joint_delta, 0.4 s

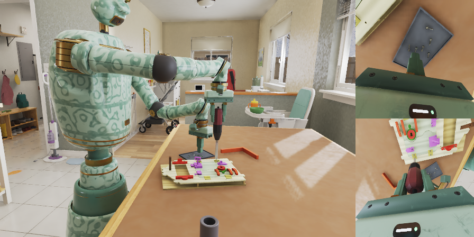R joints 89 5 -84 62 116 -111 -13, 560 -20 210, 0 0 -100, -96 -26 0, 34. L joints 36 2 -32 80 64 -131 136, 483 90 30, 0 0 -100, -84 55 0, 0. Torso joints 339. Base. Camera 536 -992 410, -15 97 -20, 99 15 0

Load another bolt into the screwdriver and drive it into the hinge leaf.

R499497500494497500497490 L500500500500500501499500
